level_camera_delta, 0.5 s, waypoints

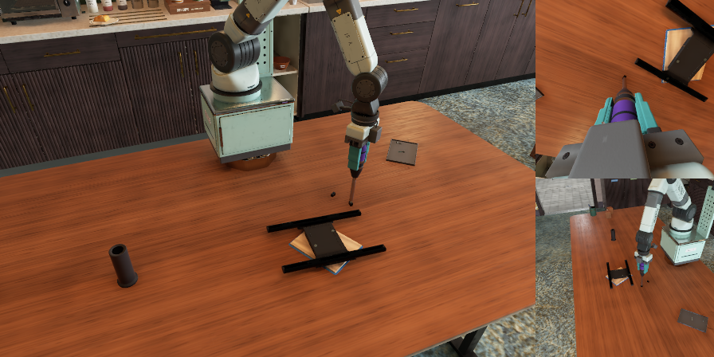R 241 590 875, 0 100 -1, -60 -1 -80, 37. Camera 1505, 0 59 80, 100 1 0

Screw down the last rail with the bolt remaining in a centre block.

R500505500500500500463
